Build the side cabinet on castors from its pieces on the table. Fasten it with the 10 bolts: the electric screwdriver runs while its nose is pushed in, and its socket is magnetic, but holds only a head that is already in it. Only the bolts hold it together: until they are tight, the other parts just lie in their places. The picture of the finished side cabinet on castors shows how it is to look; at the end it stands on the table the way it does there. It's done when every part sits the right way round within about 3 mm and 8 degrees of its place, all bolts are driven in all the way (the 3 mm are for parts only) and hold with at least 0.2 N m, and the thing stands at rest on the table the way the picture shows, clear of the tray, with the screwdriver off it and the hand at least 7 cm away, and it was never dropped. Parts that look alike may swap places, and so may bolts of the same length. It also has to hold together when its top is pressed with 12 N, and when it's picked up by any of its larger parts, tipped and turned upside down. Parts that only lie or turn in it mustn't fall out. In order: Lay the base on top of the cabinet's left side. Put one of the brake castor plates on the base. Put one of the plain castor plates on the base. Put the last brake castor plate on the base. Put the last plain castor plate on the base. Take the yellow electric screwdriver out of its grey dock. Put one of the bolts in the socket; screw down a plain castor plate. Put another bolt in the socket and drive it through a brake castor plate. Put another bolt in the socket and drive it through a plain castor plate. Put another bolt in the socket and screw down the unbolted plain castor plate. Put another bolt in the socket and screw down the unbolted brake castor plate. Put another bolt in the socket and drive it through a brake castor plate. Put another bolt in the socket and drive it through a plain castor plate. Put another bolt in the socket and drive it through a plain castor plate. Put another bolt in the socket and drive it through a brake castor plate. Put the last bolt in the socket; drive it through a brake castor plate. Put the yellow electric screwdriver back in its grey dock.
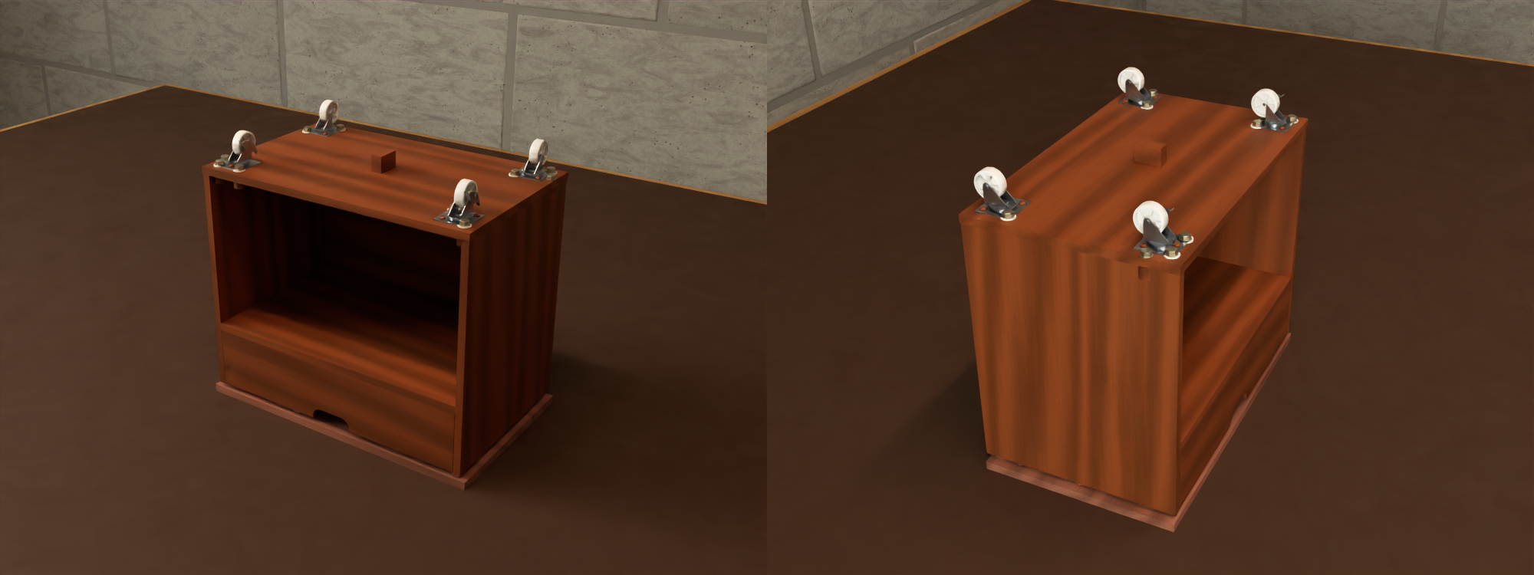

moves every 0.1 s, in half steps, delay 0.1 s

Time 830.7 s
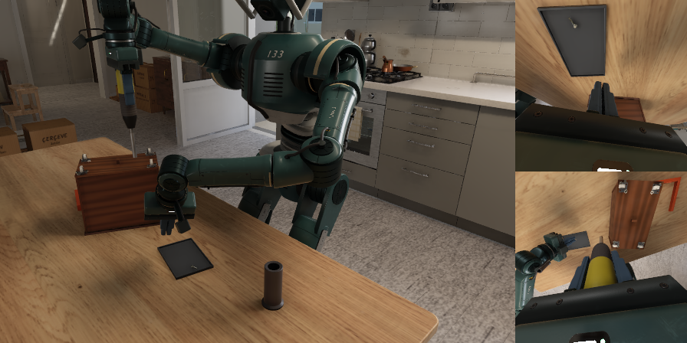C523 R420555480501600500446500584037e408517553 L441627454472585544406486468002e531573430

R500520500499500502500 L442424554562484523500
R500512500 L444428555563486521500
L443432557565488520500
L448442556560490516500
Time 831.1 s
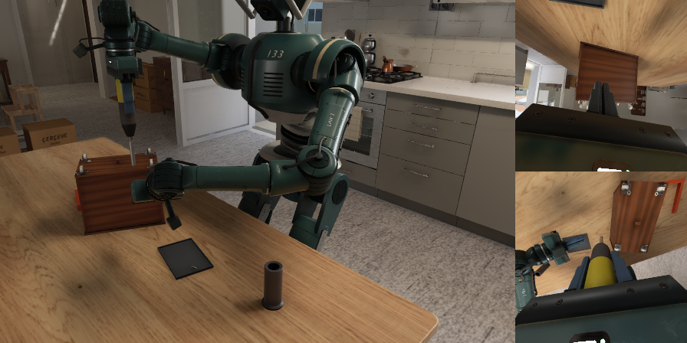C523 R420560479500600500446500584037e407519552 L429610466454550573413490451002e529580434

L454456554552494515500
L466472546537496510500
L475490536518498504500
L484498522
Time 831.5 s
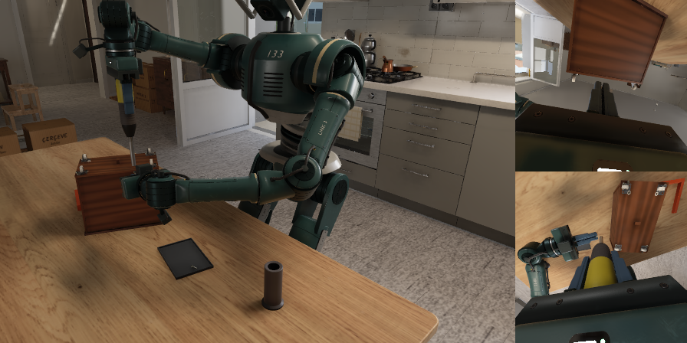C523 R420560479500600500446500584037e407519552 L419602477447519583416501446002e523588443

hold
L499500502
hold
hold
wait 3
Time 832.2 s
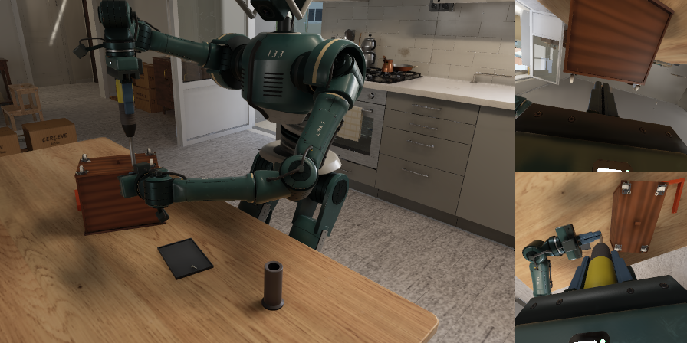C523 R420560479500600500446500584037e407519552 L418602479447519583416501446002e521588445

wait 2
R500500500
R498502499
R495504496
R497506497
R498508499 L500498500
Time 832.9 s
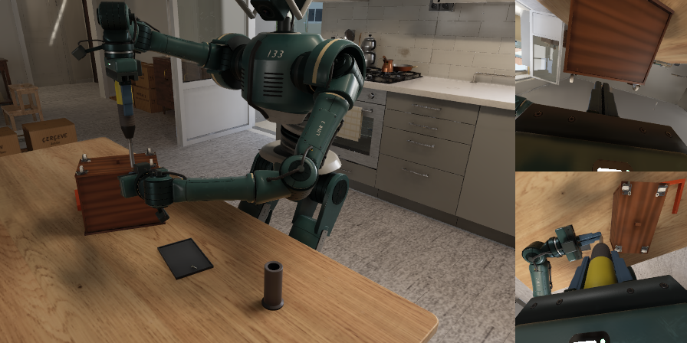C523 R419561478500600500446500584037e407519551 L418602479447519583416501446002e521588445

R500508500
R500506500
R500506500
R502508501 L500496500501500503500
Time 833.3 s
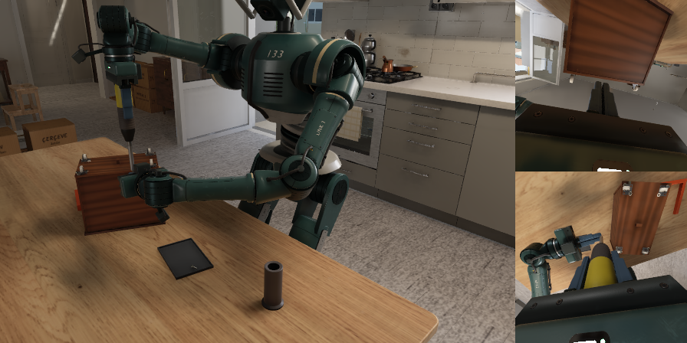C523 R419563478500600500446500584037e407520551 L418602479447519583416501446002e521588445

R502510501
R501510503
hold
R499510502
